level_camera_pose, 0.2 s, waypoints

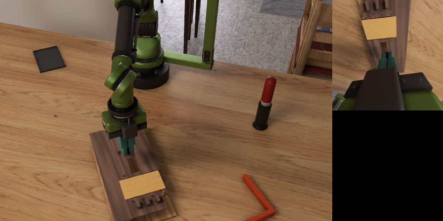R -95 724 647, 0 100 1, -91 0 -41, 7. Camera 856, 0 68 74, 100 -1 0
R476681412500600501409500459007

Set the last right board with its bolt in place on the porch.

R485682403500600501408500461000
